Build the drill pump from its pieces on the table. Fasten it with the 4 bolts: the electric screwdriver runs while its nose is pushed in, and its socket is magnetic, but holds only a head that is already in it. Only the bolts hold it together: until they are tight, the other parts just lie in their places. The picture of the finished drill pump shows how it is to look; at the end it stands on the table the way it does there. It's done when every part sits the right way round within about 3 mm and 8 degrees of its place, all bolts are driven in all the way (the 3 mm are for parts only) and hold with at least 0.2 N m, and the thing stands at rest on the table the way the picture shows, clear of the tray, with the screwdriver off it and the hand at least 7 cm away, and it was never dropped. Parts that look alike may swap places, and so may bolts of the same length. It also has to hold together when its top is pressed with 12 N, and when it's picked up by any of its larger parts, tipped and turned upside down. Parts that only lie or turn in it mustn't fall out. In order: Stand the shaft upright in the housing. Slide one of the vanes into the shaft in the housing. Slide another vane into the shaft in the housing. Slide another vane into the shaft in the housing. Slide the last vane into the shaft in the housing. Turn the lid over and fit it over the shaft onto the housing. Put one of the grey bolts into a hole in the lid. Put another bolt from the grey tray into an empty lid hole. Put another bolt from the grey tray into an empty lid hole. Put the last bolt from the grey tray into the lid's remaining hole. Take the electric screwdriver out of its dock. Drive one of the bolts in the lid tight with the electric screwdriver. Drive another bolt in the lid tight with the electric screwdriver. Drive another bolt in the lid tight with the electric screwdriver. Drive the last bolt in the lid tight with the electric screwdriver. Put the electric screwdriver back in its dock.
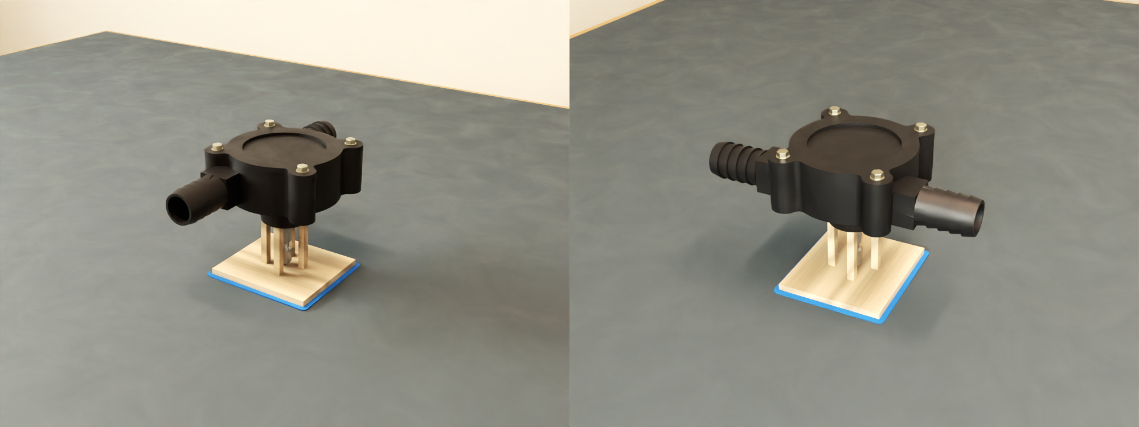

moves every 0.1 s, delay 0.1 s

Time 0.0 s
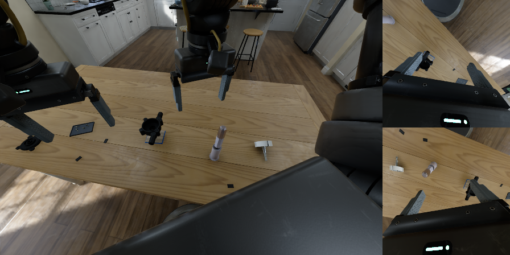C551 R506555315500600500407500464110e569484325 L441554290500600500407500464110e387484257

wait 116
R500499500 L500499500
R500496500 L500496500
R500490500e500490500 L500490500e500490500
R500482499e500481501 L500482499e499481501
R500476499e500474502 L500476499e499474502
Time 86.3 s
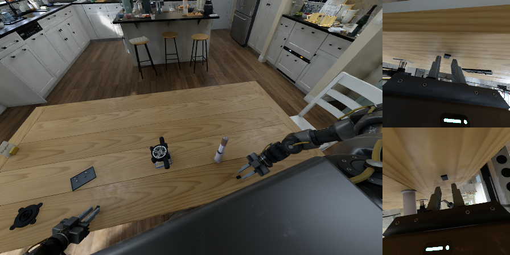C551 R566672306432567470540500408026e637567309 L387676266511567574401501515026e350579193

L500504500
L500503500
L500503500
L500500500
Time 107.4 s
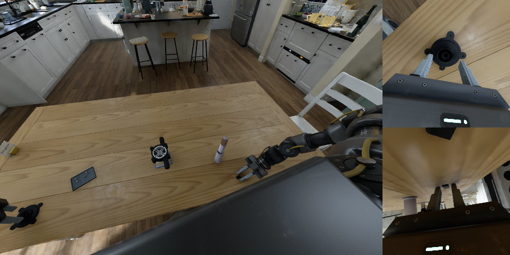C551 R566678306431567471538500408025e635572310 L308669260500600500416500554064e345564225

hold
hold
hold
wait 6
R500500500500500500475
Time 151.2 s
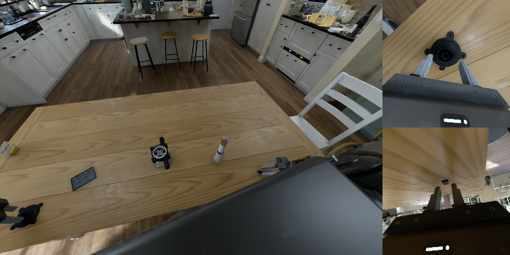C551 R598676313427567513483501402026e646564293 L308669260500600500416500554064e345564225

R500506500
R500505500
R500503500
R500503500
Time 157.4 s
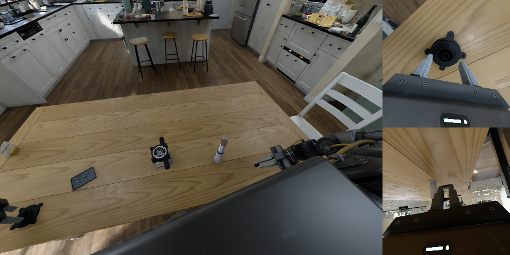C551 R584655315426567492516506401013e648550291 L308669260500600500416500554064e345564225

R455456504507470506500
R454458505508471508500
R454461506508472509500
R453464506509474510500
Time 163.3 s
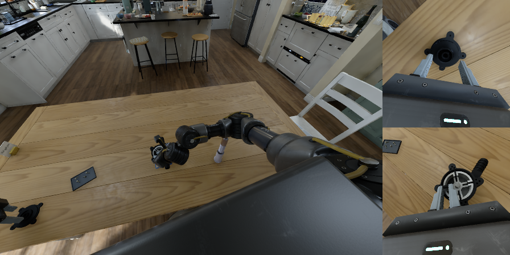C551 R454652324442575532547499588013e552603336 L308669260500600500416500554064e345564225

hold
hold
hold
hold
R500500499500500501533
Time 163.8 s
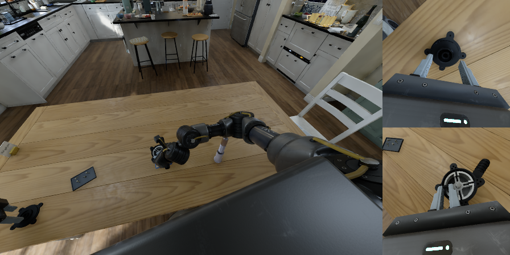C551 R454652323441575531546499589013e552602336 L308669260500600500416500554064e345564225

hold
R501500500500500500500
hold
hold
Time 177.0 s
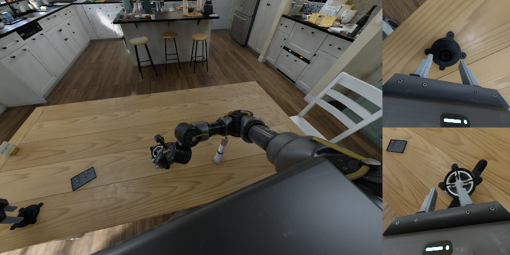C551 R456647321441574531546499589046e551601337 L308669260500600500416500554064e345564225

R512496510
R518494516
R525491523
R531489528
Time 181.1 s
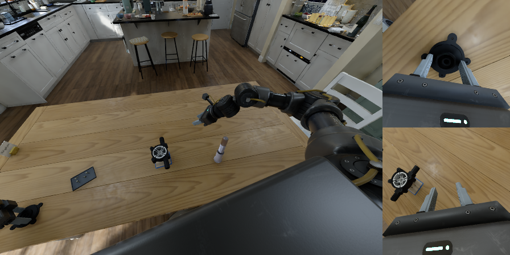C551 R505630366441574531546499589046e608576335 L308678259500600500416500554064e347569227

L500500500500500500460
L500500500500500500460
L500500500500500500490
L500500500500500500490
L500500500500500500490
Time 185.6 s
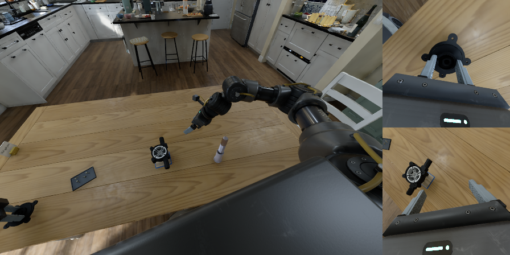C551 R496629355446583513541513590104e594573343 L312667261506600503416503555046e344562222

R468498460481500499500 L544488512507504483500
R468499460482501503500 L549487514508505481500e499496492
R468499460483502508500 L551487514509505480500
R468498460483502512500 L551487516509504480500
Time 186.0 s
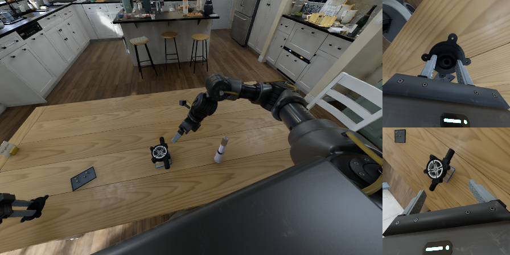C551 R483629338447585491541535584104e580575347 L329662266528596511422516560046e344560218

R468498461484503516500 L551487516509504481500
R468498461484503519500 L551486515510504481500
R468498461485503523500 L552486514510504480500
R470498463487502524500 L552487515511503480500
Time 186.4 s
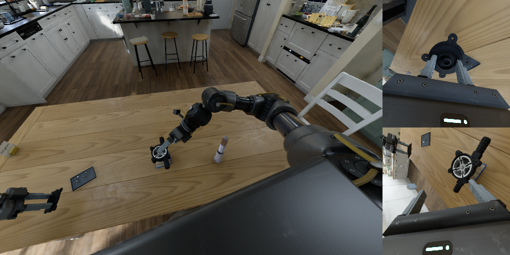C551 R468628320429565473532564570104e579592340 L352656273555581521433528568046e344562214

R475499469489502522500 L551487516511503481500
R479499477492501518500 L551487515511503481500e502509497
R480502482495501513500 L551486515511503481500
R479505486497501508500 L551487515511503481500
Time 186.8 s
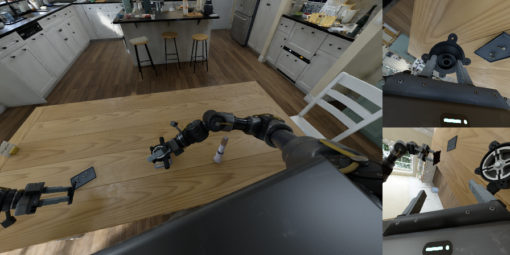C551 R459628309415541467515579560104e580605332 L370652279572563528442533575046e344565213

R481507489 L552488515512502481500
R485506494 L551488516512502481500
R492503497500500500500 L550487515512501481500
L552487515512501481500
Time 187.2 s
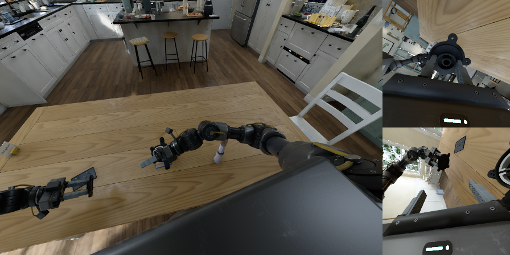C551 R451631304412534467510581557104e575612327 L390647285586538533454534582046e346573213

L552487515512500481500
L552486515512500481500
L551486515512500481500e515536510
L551487515512500481500
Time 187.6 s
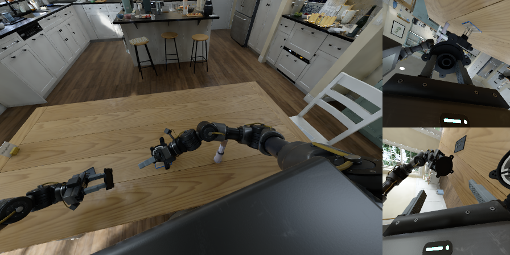C551 R451631304412534466510581557104e574612327 L411642291593509535464530588046e350586214

L549488514511499482500
L547488513510499483500
L541490511509499486500
L533492509508499488500
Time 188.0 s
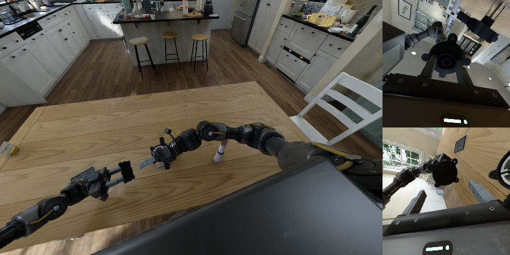C551 R451630304412534466510581557104e574612327 L431636297592480535470524592046e359601219

L522495507505499492500
L513496504503499495500
L506498502
hold
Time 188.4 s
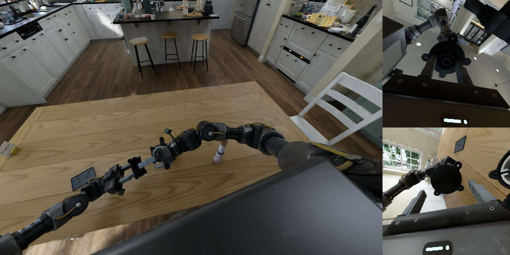C551 R451630304412534466510581557104e574612327 L441634301588466533472519594046e366611222

hold
hold
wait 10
R498501500
R494502499
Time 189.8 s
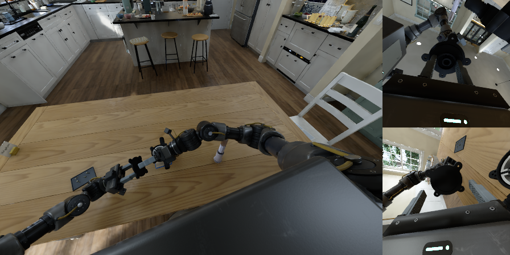C551 R451630304412534466510581557104e574612327 L441634301588466533472519594046e366611223

R490503497500500501500
R487504495
R486505495
R487505496
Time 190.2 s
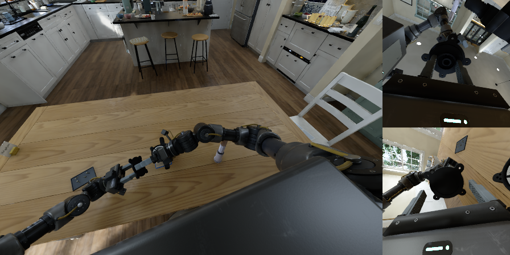C551 R446632303412534466509581557104e571614327 L441634301588466534472519594046e366611223

R490504497
R494503498
R496501498
hold
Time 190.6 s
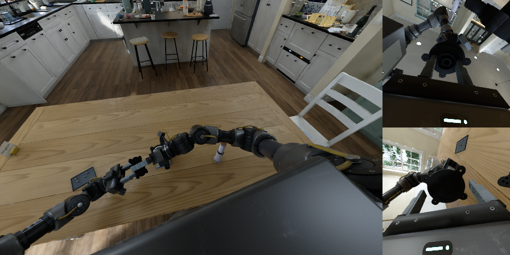C551 R443633302412534466509581557104e566615326 L441634301588466534472519594046e366611223

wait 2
R500500500500500500460
R500500500500500500460
R500500500500500500460
hold
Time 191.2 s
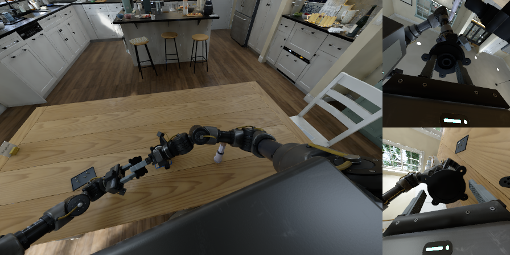C551 R442633301412534466509581557104e566615326 L441634301588466533472519594046e366611223

R501500500500500500460
R501500500500500500490
R500500500500500500490
R500500500500500500490
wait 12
L501500500500500500516
hold
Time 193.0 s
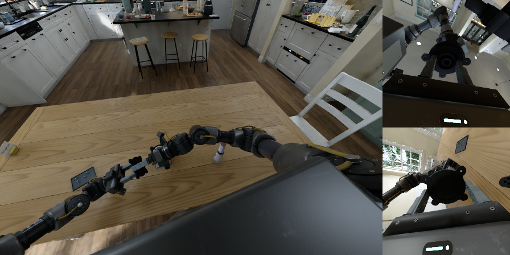C551 R442633302412534467509581558088e566615326 L441634301588465533472519594046e366611223

hold
hold
hold
L497501500
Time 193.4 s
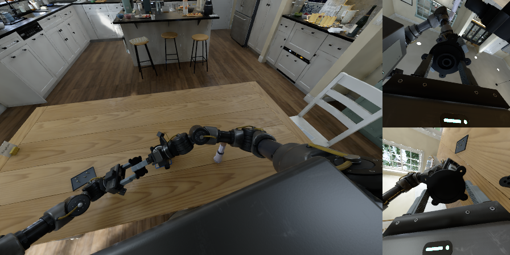C551 R442634301412534467509581558088e566615326 L441634301588465533472519594062e366611223

L493503498
L486506495
L479508492
L478508492
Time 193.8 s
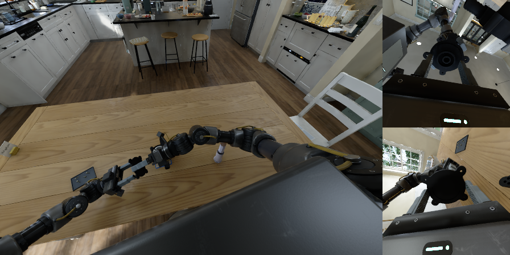C551 R442633301412534467509581558088e566615326 L437635299588466533472519594062e366611222

L484506494
L491504497
hold
hold
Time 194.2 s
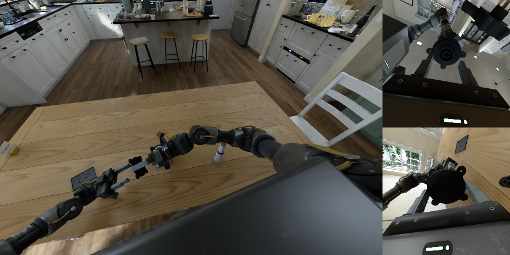C551 R442633301412534467509581558088e566615326 L431638297588465533472519594062e365610219

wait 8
L500500500500500500460
R501500501501501499500 L498501500500500502460
R501500502503502498500 L495502500501499505460
R502500503506505495500 L488504499503498511461
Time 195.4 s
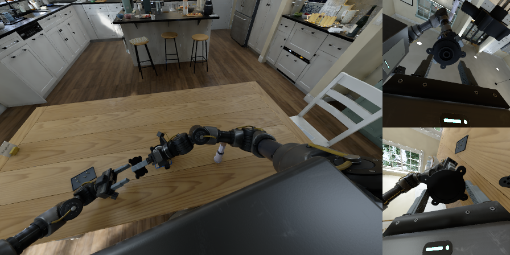C551 R442634302412535468511581558088e566615326 L431638297588467533471519594048e364609219

R502501505510508491500 L481507499505497517500
R503501507514511487500e488487513 L473511499507497525500
R504502509517514484500 L467515498508498531500
R506503510518517482500 L462517498510500535500
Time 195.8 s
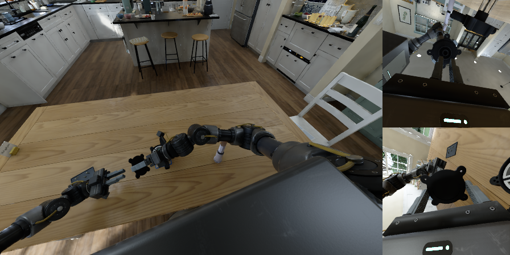C551 R443634304414548482525571566088e563612328 L424641297592485535465506594016e357599220

R506503510518519482500 L460517497510502537500
R505502510516518485500 L464515497509504534500
R503501508513515488500 L469513498507505529500e489463508
R502501506509513490500e434459509 L475511499505506524500
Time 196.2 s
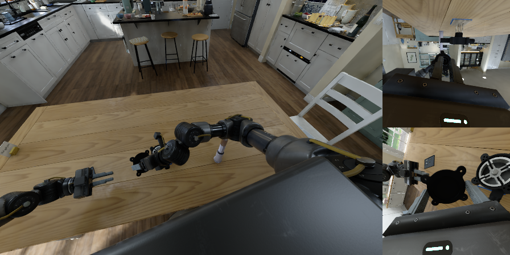C551 R445635307427567515555545570088e547604334 L409647295590525535471477593016e348580221

R501501505508512491500e424434511 L476510499505506522500
R502502507507512492500e416405508 L477510499505507521500
R503502510506512491500e417395494 L476510499504507522500
R506503512506512490500e427410477 L476509498503508522500
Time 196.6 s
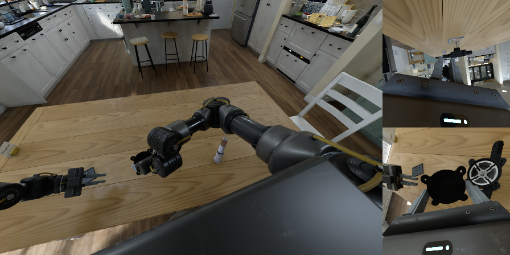C551 R446636309438571534570531564088e519580338 L399652295581550530488463592016e346570224

R507502512506514490500e437431465 L472511498504511526500
R508502513505516490500e448450461 L467514499504514531500e500479517
R508502513502517490500e463465467 L462517500502517534500
R508503512500516490500e477478477 L460519498500519535500
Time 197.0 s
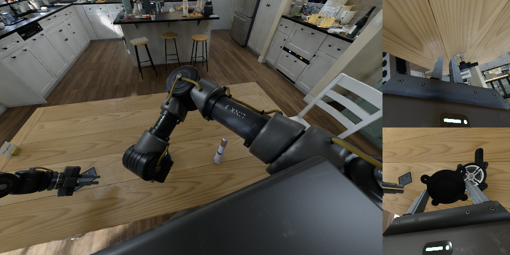C551 R448638314454574550584517552088e495552327 L387658294562575523516459590016e346563229

R506501512497514490500e490481488 L459516499498521533500
R506502511495512491500e497483496 L461516499497521532500
R507503511492510492500 L465516499495520528500e509500529
R506501512490508493500e513491513 L471511500495517524500
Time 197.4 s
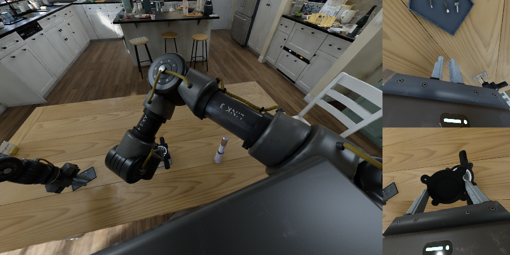C551 R451638319475580555594506534088e489543321 L371664293527596509555477580016e348557239

R507504512487506493500 L480511498495512517500e507509516
R505501512486505493500 L487505501497508511500
R506503510484503492500 L494505498498504506500
R505501510483501492500
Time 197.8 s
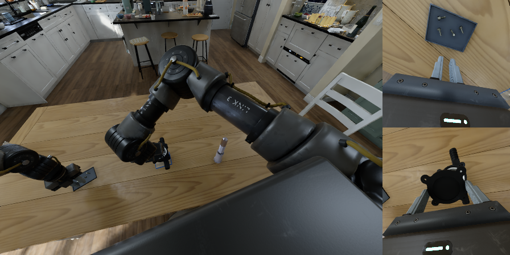C551 R453639324489590543597500524088e496541327 L361669292503600500573498568016e350559246

R506502511482499492500
R506503511481497492500
R505502510483497493500
R504501508486497494500
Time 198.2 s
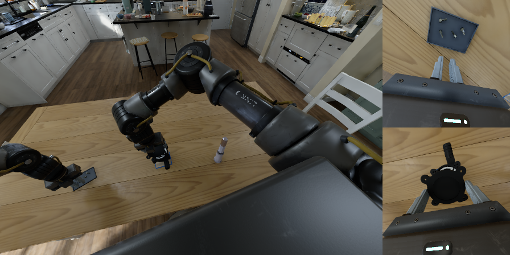C551 R455640328501598519597494526088e504542334 L361669292500600500574500567016e350559247

R503505506490497495500
R503511504494498497500
R502515502497499498500
R501515501
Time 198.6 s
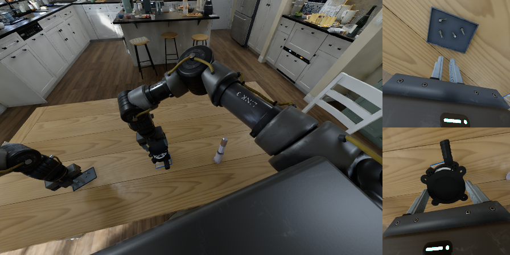C551 R456643331507600504595492530088e505545335 L361669292500600500574500567016e351559247

R500510500
hold
R500501500
hold
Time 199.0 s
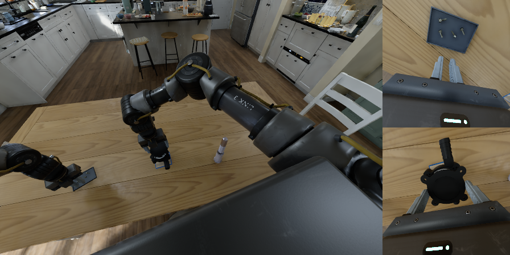C551 R457647331508600503595491531088e504548334 L361669292500600500574500567016e351559247

hold
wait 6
R500501500
R500503500
R500505500
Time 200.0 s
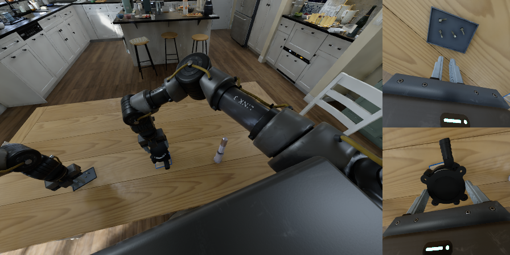C551 R457647331508600503595491531088e504548334 L361669292500600500574500567016e351559247

R499506500500499500500
R499506499
R500505499
R501504500
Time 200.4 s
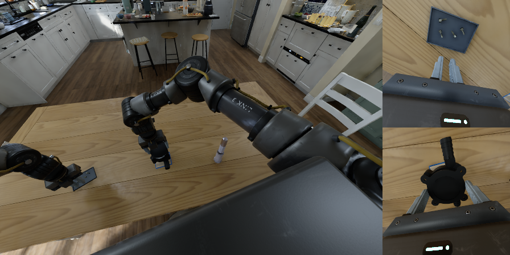C551 R456650331508600503595491531088e503550334 L361669292500600500574500567016e351559247

R501504500
R500504500
R500504500
R500504500
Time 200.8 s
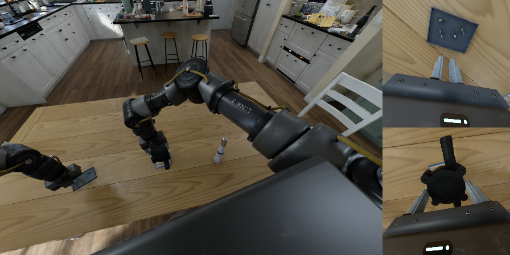C551 R456652331508600503595491531088e503551334 L361669292500600500574500567016e351559247

R500503500
R500503500
hold
R500501500
